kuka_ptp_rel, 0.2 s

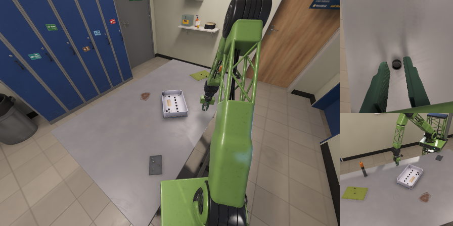R joints 14 43 118 -1 20 1, 739 -170 17, -1 0 -100, 25 97 0, 25. Torso joints 582. Base. Head -4 46. Camera 21 189 745, 69 -5 -72, -7 -100 0

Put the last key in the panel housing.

PTP_REL {A1 -0.03, A2 0.53, A3 0.04, A4 -0.03, A5 -0.56, A6 0.06}
